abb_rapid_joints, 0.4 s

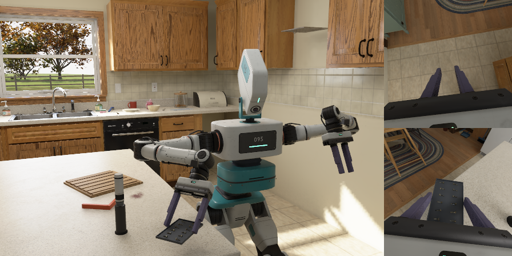R joints 103 79 -101 117 -132 88 88, 494 -514 92, 45 -54 -72, -77 -64 0, 96. L joints 108 68 -79 129 -89 95 61, 420 267 171, 42 0 -91, -1 -100 0, 40. Torso joints 200. Base. Camera 1499 -866 594, -92 36 -16, 37 93 -1
T_ROB_R: MoveAbsJ [102.6,79.0,-101.2,116.9,-132.1,88.2,88.3], vmax, fine, tool0;
T_ROB_R: g_MoveTo 95.7;
T_ROB_L: MoveAbsJ [108.4,67.9,-78.8,129.4,-88.6,95.4,61.1], vmax, fine, tool0;
T_ROB_L: g_MoveTo 39.6;
Set_torso [200.3];
Set_base [0.0,0.0,0.0];

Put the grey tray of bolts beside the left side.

T_ROB_R: MoveAbsJ [102.7,79.1,-101.1,117.4,-132.4,88.7,88.5], vmax, fine, tool0;
T_ROB_R: g_MoveTo 85.6;
T_ROB_L: MoveAbsJ [108.4,68.2,-78.7,129.7,-88.6,95.3,61.2], vmax, fine, tool0;
Set_base [-115.2,0.0,0.0];
